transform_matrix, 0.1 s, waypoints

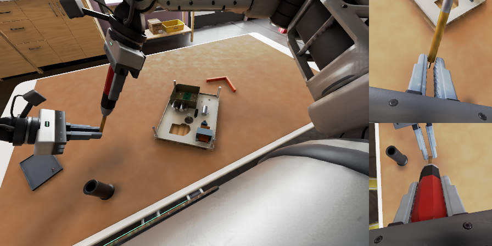R 416 26 1035, -5 58 -81, 100 9 0, 31. L 408 127 913, 7 -73 -68, -100 -9 0, 11. Base. Head -25 54. Camera 106 -31 1249, 53 -25 -81, -42 -91 0
right matrix: -0.073 0.996 -0.048 0.416 0.808 0.087 0.582 0.026 0.584 0.003 -0.812 1.035; gripper: 0.031
left matrix: 0.057 -0.996 0.066 0.408 -0.679 -0.088 -0.729 0.127 0.732 -0.003 -0.681 0.913; gripper: 0.011
base: 0.000 0.000 0.000
head: -0.437 0.944

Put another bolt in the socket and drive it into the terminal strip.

right matrix: -0.071 0.996 -0.050 0.417 0.811 0.087 0.579 0.021 0.581 0.001 -0.814 1.040; gripper: 0.000
left matrix: 0.056 -0.996 0.063 0.407 -0.680 -0.084 -0.729 0.134 0.731 -0.002 -0.682 0.917
head: -0.435 0.944
